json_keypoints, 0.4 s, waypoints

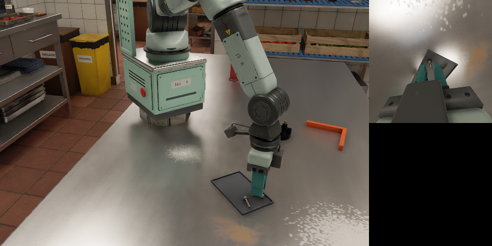R -36 -551 796, 0 0 -100, -84 -55 0, 21. Camera -540 -1012 1318, 47 76 -46, 85 -53 0
{"arm": {"points": [-36.0, -551.0, 916.1, -18.9, -540.1, 796.0, -53.6, -562.7, 796.1]}}

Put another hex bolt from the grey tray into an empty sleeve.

{"arm": {"points": [-33.9, -552.1, 906.7, -16.8, -541.2, 786.7, -51.5, -563.8, 786.8]}}
